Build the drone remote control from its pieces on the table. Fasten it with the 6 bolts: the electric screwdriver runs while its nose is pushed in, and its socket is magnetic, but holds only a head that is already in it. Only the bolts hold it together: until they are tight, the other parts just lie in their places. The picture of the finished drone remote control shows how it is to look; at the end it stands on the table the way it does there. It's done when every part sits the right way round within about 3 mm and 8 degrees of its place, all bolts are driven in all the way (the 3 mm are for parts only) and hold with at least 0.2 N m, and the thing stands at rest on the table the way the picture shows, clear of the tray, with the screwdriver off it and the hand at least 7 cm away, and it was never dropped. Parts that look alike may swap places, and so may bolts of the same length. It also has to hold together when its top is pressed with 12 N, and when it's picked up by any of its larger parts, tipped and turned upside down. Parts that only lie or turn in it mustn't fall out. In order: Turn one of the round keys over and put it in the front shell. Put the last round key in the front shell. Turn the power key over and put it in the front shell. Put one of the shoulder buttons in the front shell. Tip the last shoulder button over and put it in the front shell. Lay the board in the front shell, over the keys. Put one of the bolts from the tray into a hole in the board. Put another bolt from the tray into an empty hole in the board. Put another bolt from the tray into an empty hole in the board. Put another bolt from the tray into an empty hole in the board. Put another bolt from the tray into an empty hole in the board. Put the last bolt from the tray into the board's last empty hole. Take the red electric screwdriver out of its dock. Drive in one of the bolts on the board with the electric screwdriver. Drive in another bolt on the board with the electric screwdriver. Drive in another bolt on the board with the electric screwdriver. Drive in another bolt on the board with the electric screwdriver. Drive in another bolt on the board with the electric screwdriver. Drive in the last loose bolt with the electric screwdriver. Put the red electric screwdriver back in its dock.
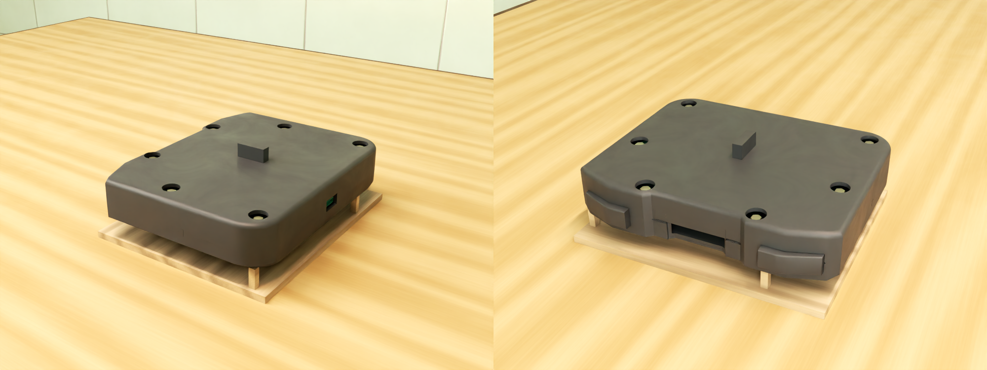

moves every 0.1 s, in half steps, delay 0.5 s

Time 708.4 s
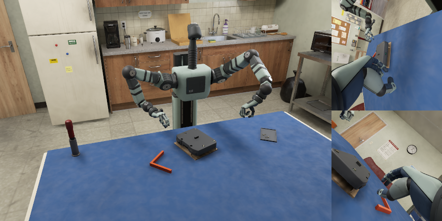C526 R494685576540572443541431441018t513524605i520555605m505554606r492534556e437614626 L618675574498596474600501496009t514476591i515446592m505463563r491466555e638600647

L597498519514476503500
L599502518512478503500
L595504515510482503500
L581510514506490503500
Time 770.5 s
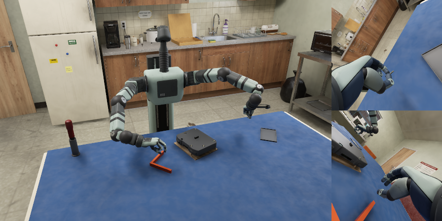C526 R488687513559581492580441488018t513524605i520555605m505554606r492534556e425645578 L627688597500600501501501400000t515466590i516454591m505463557r491465551e587620620

R508506525499516494500 L449492483495466514500
R504508518500508498500 L449494483493466513500
L447492483493468513500
L447492483491468513500
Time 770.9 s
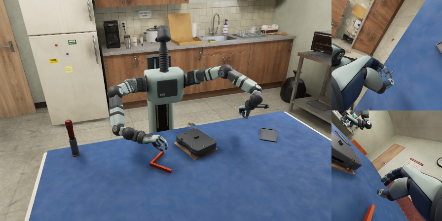C526 R490686518562575478571434475018t513524605i520555605m505554606r492534556e421630580 L617686593490599498523500403000t515466590i516454591m505463557r491465551e590617624

L446492481491466513500
L444492480489466513500
L445492483489466511500
L447492483489466511500
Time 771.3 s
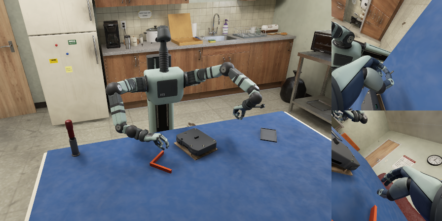C526 R492687522562573470566431469018t513524605i520555605m505554606r492534556e419626582 L606685588481598490548501412000t515466590i516454591m505463557r491465551e594614629

L448494481489466511500
L446496479487468509500
L446494481487468509500
L444494480487466509500
